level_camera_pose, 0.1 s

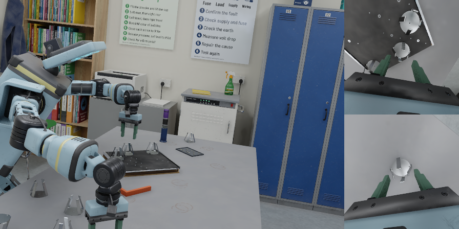R -132 584 984, 0 100 0, -87 0 -50, 65. L -174 520 1913, -1 100 1, -95 -1 31, 58. Base. Camera 649, 2 20 98, 99 -11 0
R467646496500600500413500450065 L456630728499600501405499531058 B500500500

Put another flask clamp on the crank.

R467647496 L457630728
